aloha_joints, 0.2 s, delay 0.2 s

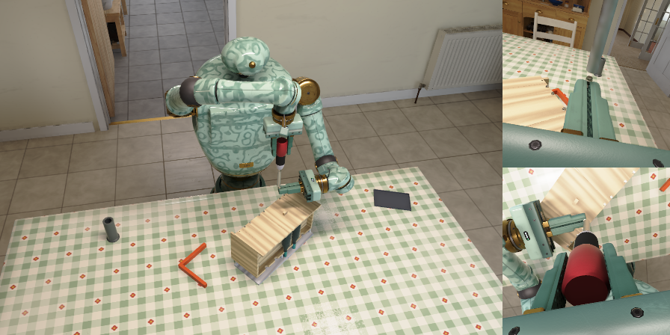R joints 139 -3 -101 62 -92 120 23, 471 53 443, 2 0 -100, 1 -100 0, 36. L joints 33 15 -7 106 -110 98 -83, 471 65 270, 0 -100 -6, -100 0 0, 2. Torso joints 282. Base. Camera 1487 -243 1318, -73 14 -67, 18 98 1
[0.575, 0.264, -0.123, 1.843, -1.911, 1.707, -1.449, 0.02, 2.424, -0.059, -1.755, 1.086, -1.603, 2.096, 0.402, 0.32, 0.282, 0.000, 0.000, 0.000]

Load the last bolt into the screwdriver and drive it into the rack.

[0.593, 0.259, -0.126, 1.856, -1.916, 1.702, -1.416, 0.00, 2.426, -0.059, -1.755, 1.085, -1.603, 2.097, 0.401, 0.00, 0.282, 0.000, 0.000, 0.000]
